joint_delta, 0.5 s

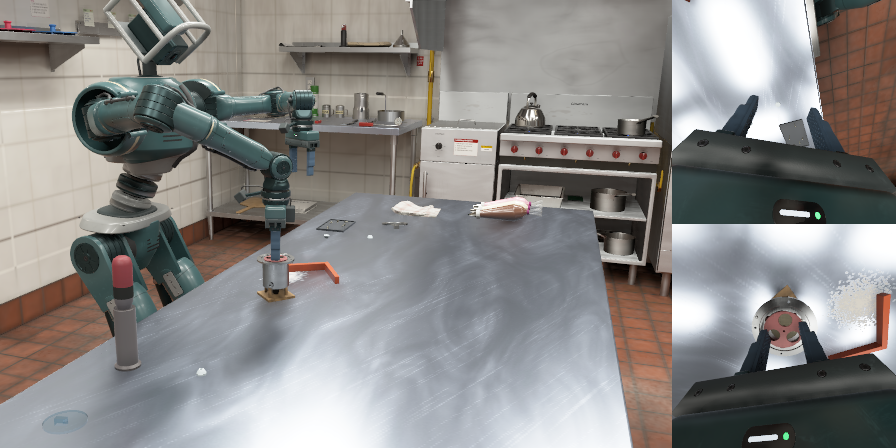R joints 102 35 -124 95 -80 63 32, 478 -185 110, -1 0 -100, -39 92 0, 41. L joints 92 70 -85 125 -86 95 -65, 360 282 233, -1 0 -100, -87 50 1, 69. Torso joints 394. Base. Camera 1100 -1589 553, -31 92 -24, 95 32 1

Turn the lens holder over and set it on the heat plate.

R500500500500500500501487
